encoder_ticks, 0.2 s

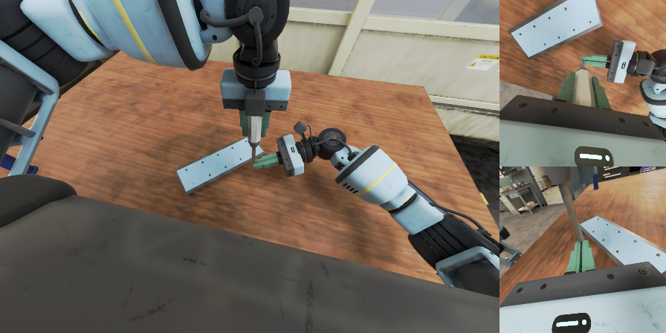R joints 78 23 -63 84 -56 63 -79, 455 53 848, -36 90 -25, 93 37 -1, 2. L joints 130 24 -86 106 -79 95 92, 452 64 989, 0 0 -100, 17 -99 0, 30. Torso joints 374. Base. Camera 193 15 1260, 51 12 -85, 22 -97 0
2937,2310,1328,3001,1415,2760,1146,2,3526,2326,1067,3249,1154,3130,3093,30,374,0,0,2048

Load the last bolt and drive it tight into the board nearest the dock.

2936,2309,1331,3001,1419,2761,1144,0,3523,2327,1065,3251,1151,3127,3094,14,374,0,0,2048
